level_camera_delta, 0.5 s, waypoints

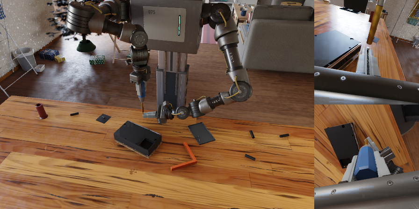R -88 639 922, 0 100 0, 51 0 86, 34. L -79 804 923, -98 17 10, 10 0 100, 2. Base. Camera 892, -1 62 78, 100 2 0

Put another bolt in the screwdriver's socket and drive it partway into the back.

R499509501500500500466 L500500500500500500498
